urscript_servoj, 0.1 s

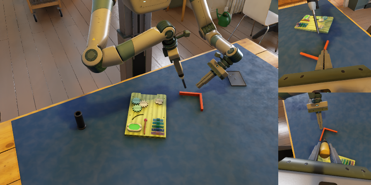R joints 51 34 -62 126 -115 89 16, 479 -48 1001, 7 37 -93, 90 -42 -10, 34. L joints 13 21 -18 94 70 -92 103, 488 110 826, -13 -71 -69, -98 18 0, 2. Torso joints 845. Base. Camera 1206 -673 1736, -64 34 -69, 47 88 0
servoj([0.8849, 0.5863, -1.0820, 2.1948, -2.0123, 1.5493, 0.2712]) # right
rq_move(187) # right
servoj([0.2347, 0.3689, -0.3079, 1.6451, 1.2189, -1.5971, 1.8006]) # left
rq_move(252) # left
set_torso([0.845])
set_base([0.000, 0.000, 0.0000])

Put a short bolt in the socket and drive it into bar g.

servoj([0.9037, 0.5321, -1.1046, 2.1942, -2.0256, 1.5694, 0.3228]) # right
rq_move(254) # right
servoj([0.2326, 0.3134, -0.3106, 1.6264, 1.2488, -1.5746, 1.7961]) # left
rq_move(255) # left
set_base([0.000, 0.000, -0.0002])
